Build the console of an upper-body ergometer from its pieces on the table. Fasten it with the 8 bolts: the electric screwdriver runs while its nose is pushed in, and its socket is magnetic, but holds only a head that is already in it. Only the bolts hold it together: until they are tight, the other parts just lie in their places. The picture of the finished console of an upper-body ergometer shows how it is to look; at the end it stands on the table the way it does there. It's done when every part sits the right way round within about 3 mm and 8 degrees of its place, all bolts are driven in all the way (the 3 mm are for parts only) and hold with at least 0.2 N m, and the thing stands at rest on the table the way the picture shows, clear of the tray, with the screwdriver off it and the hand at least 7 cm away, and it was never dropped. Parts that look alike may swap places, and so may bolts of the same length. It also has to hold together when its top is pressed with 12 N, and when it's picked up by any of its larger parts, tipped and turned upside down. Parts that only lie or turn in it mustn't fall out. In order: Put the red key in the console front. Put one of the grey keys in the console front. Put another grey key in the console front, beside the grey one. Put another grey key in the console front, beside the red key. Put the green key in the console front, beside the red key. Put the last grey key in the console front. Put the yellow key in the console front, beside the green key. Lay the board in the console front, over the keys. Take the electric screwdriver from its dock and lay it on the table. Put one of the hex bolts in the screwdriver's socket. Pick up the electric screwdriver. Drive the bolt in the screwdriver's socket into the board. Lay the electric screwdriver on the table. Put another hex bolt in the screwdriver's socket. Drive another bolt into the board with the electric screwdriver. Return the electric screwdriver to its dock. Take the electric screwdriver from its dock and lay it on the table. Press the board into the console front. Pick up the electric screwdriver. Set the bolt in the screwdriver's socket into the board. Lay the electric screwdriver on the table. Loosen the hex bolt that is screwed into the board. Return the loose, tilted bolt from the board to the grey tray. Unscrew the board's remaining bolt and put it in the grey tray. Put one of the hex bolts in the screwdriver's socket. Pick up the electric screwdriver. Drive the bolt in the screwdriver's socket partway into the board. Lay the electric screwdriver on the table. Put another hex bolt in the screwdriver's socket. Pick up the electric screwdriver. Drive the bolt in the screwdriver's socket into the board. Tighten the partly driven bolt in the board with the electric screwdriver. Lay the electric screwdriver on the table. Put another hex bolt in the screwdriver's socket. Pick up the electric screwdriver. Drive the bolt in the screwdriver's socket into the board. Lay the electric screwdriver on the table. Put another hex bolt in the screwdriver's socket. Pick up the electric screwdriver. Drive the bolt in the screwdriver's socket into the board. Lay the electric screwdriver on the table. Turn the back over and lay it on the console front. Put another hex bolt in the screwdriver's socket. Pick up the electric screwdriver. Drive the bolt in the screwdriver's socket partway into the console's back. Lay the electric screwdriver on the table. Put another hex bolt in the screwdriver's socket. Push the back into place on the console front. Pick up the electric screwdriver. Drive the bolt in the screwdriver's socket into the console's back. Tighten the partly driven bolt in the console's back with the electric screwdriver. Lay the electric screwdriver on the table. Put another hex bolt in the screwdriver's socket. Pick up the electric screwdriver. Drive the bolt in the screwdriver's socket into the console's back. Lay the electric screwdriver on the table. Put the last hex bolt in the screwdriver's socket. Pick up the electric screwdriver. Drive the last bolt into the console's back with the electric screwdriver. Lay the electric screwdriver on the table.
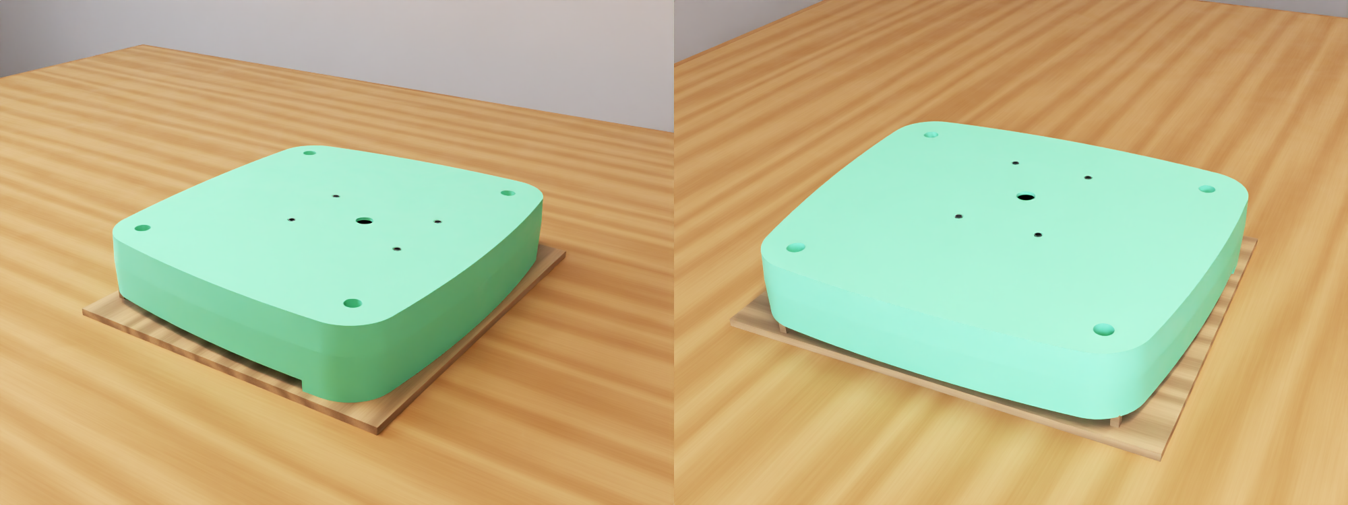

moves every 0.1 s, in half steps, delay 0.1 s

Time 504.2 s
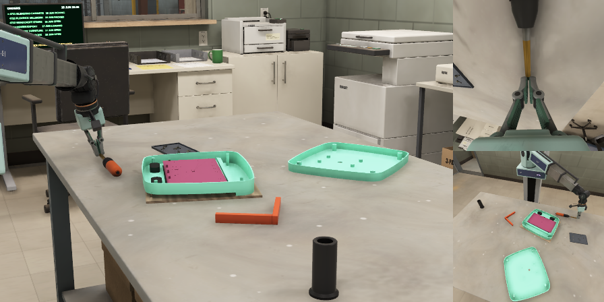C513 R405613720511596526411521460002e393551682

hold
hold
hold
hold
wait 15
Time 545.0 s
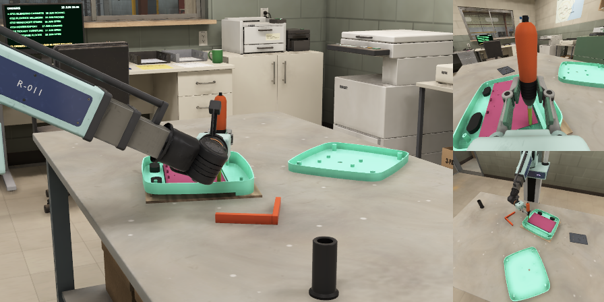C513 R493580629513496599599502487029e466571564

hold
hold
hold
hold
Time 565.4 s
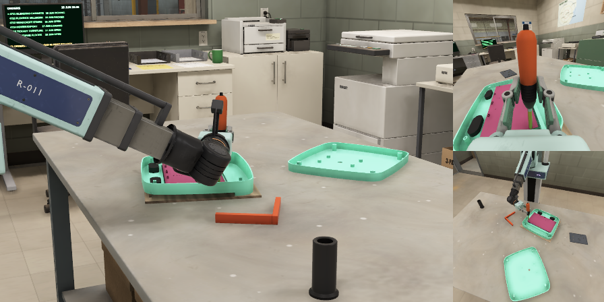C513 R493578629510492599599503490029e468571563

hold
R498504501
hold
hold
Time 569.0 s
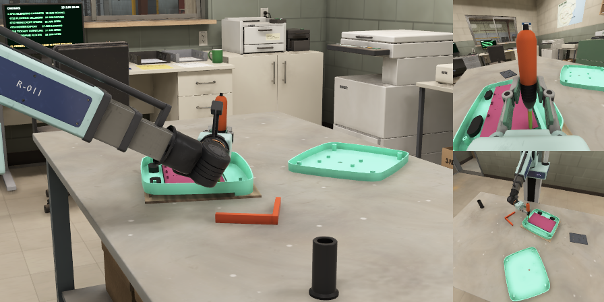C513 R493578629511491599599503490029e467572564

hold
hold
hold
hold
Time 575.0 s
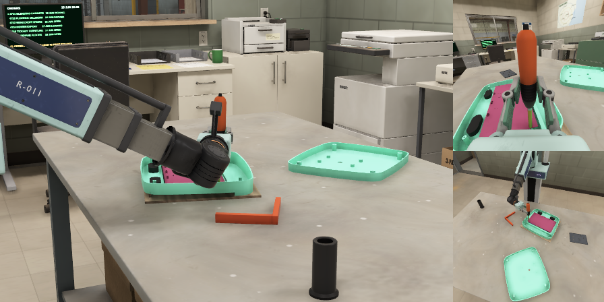C513 R492578628510491599599502490029e467572563

R500508504492502501500
R501506504493502505500
R503506503498504505500
R504506499
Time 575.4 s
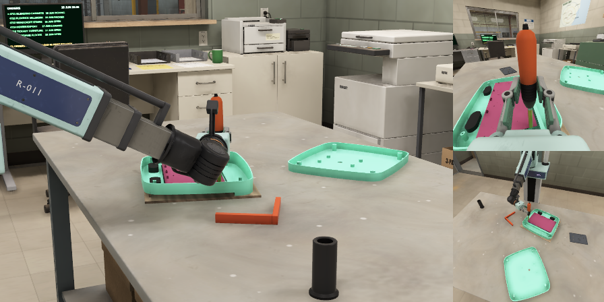C513 R491579629509493599600496491030e467571564

hold
hold
hold
hold
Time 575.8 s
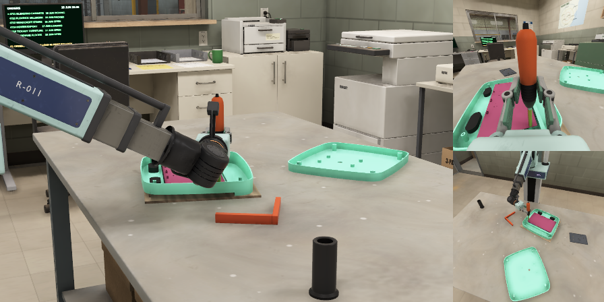C513 R491579628509492599600498491030e467572563

hold
R502508506
hold
R503508503
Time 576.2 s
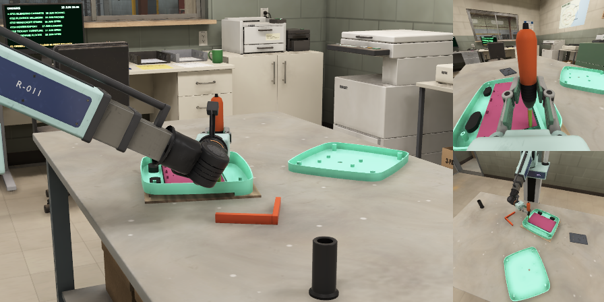C513 R491579629509492599600497491029e467572564

hold
hold
hold
hold
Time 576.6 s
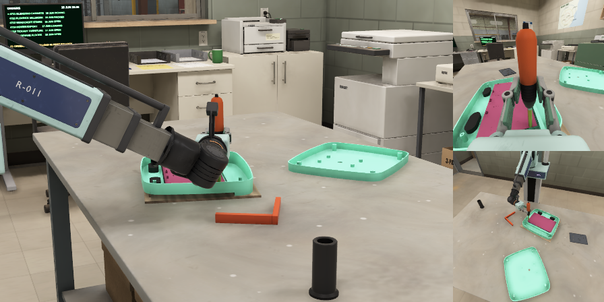C513 R491579629510492599599497490029e467572564

hold
hold
hold
hold
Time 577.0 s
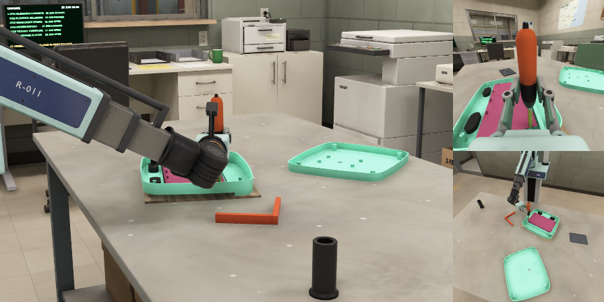C513 R491579629510491599599497489029e466573564

hold
hold
hold
hold
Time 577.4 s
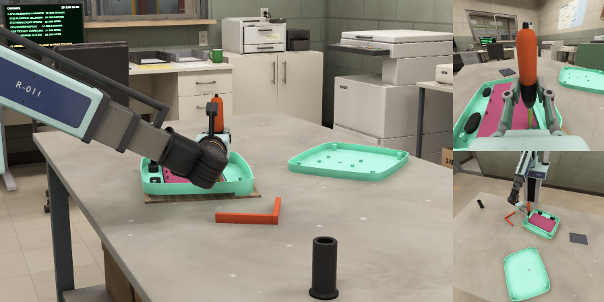C513 R491579629510491599599497490029e467573564

hold
hold
hold
hold
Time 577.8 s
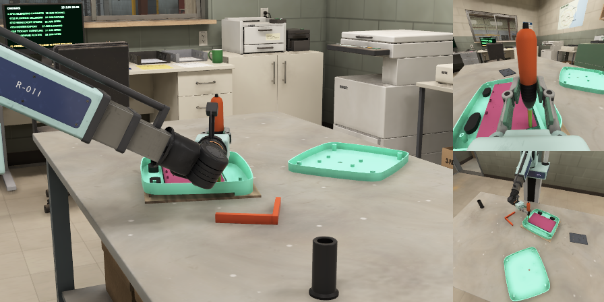C513 R491579629510491599599497490029e467573564

hold
hold
hold
hold
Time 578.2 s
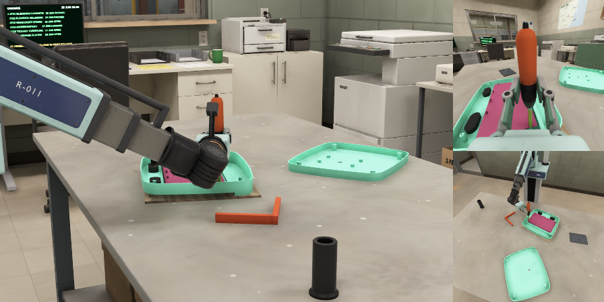C513 R491579629510491599599497490029e467573564

hold
hold
hold
hold
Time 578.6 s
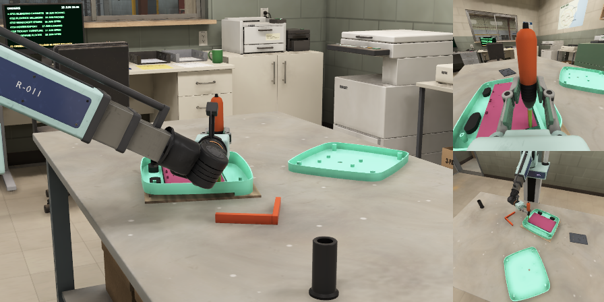C513 R491579629510491599599497490029e467573564

hold
hold
hold
hold
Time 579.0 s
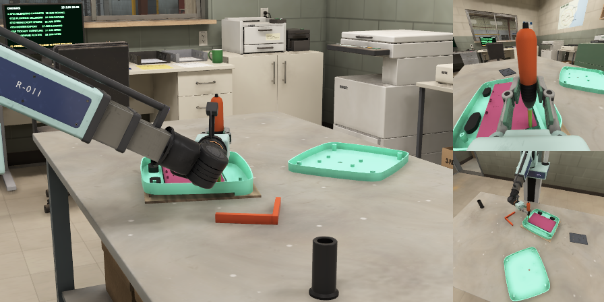C513 R491579629510491599599497490029e467573564

hold
hold
hold
hold
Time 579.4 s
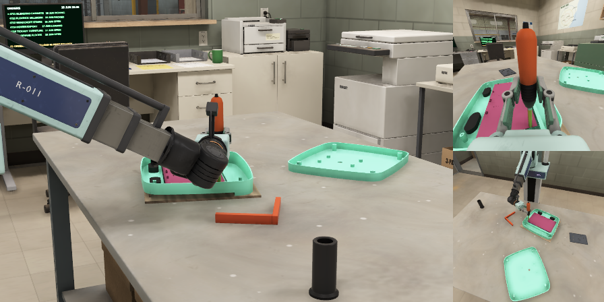C513 R491579629510492599599498490029e467572564

hold
hold
hold
hold
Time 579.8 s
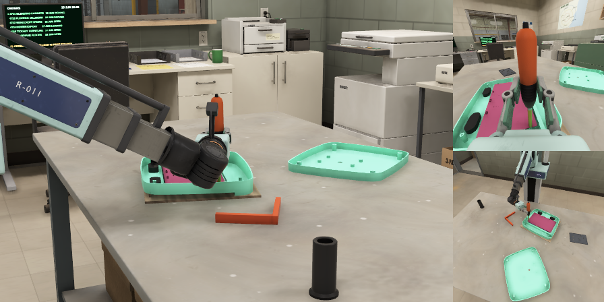C513 R491579629510491599599497490029e467573564

hold
hold
hold
hold
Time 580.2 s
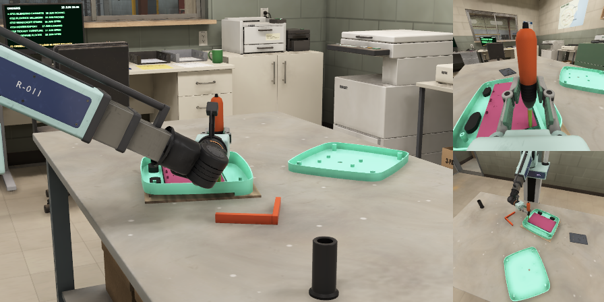C513 R491579629510491599599497490029e467573564

hold
hold
hold
hold
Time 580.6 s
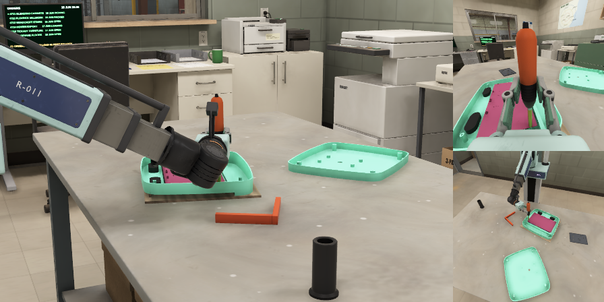C513 R491579629510491599599497490029e467573564

hold
hold
hold
hold
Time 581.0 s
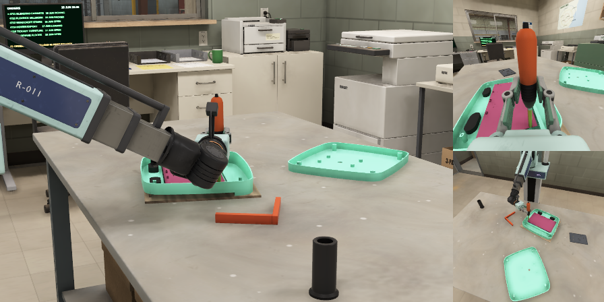C513 R491579629510491599599497489029e467573564

hold
hold
hold
hold
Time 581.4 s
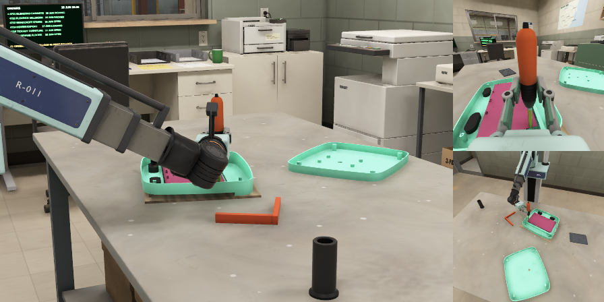C513 R491579629510491599599497489029e467573564

hold
R503506503
R503504503497500503500
hold
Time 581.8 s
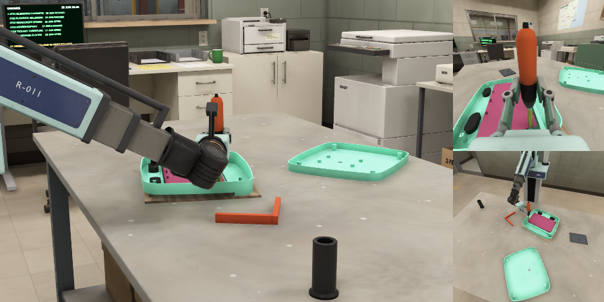C513 R491579629510491599599497490029e467573564

R501502504498500501500
hold
hold
hold
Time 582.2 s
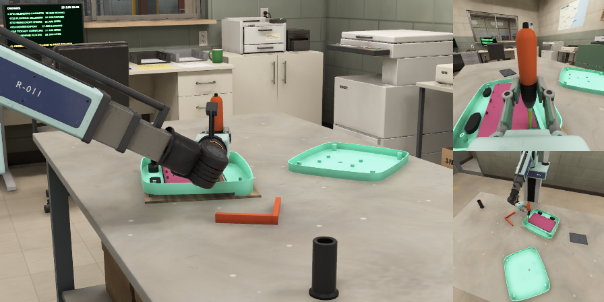C513 R491579629510491599599497490029e467573564

hold
hold
hold
hold
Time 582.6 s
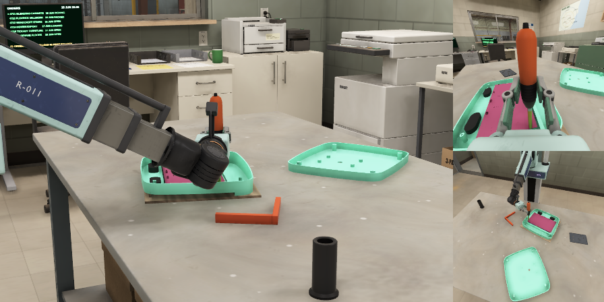C513 R491578629509490599600496491029e467573564

hold
R503506501
hold
hold
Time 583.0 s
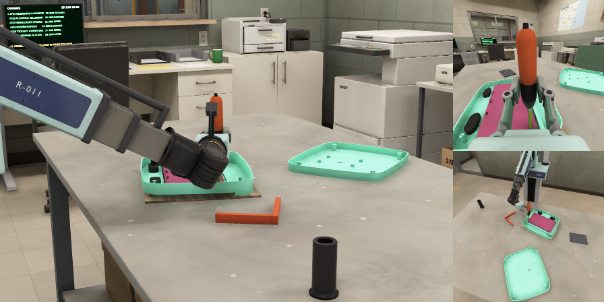C513 R491578629509490599599496490029e467573564

hold
hold
hold
hold
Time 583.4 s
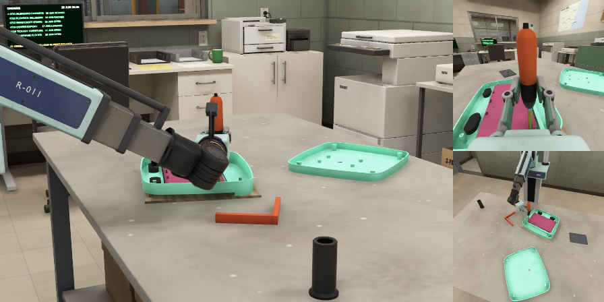C513 R491579629509490599599497490029e467573564

hold
hold
hold
hold
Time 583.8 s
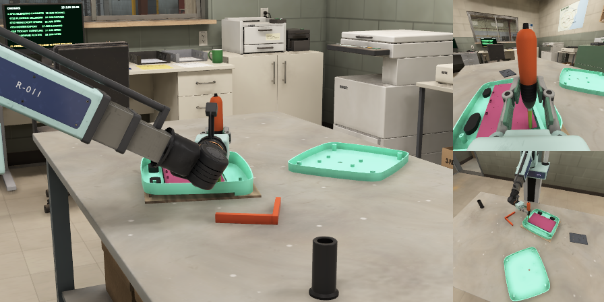C513 R491578629510490599599496490029e467573564

hold
hold
hold
hold
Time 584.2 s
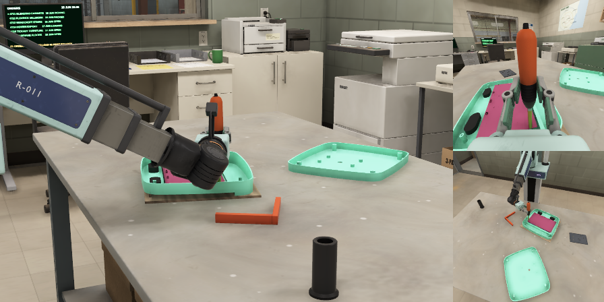C513 R491578629509490599599497490029e467573564

hold
hold
hold
hold
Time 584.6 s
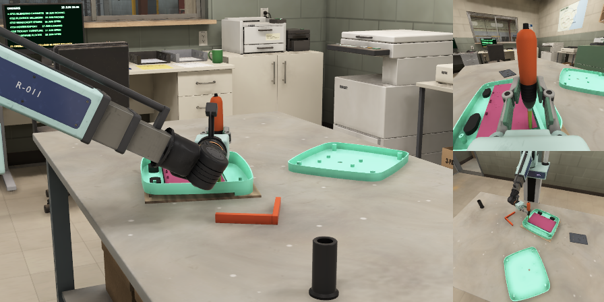C513 R491578629510490599599497490029e467573564

hold
hold
hold
hold
